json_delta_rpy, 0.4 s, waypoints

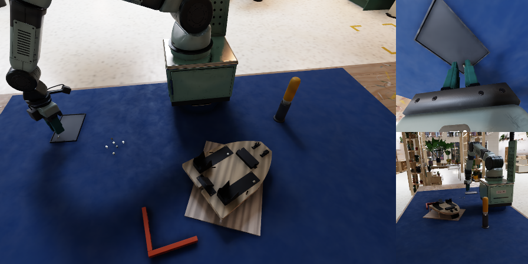R 138 -555 41, 4 -4 -100, 65 76 0, 17. Camera 740 -129 633, -65 12 -75, 16 99 2

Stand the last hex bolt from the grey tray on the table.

{"arm": {"position": {"x": 1.7, "y": 0.3, "z": -2.1}, "rotation": {"roll": 0.4, "pitch": 0.4, "yaw": 0.3}, "grip": 0.12}}
